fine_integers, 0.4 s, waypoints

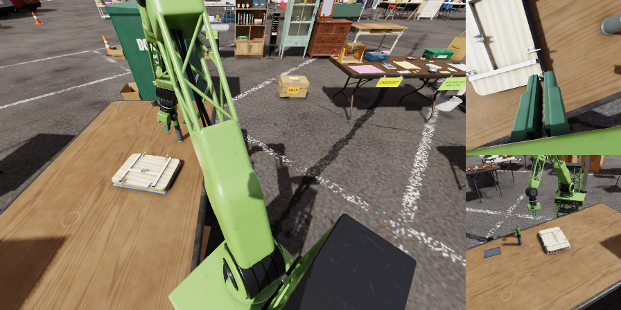R 783 -133 224, 24 17 -96, 56 -83 -1, 6. Base. Camera -1 140 790, 51 -49 -70, -70 -72 0
78264,-13345,22358,-28824,-8775,-4301,580,0,0,0

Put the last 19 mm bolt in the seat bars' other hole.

78259,-13484,22357,-28792,-8741,-4283,45,-2337,2172,253
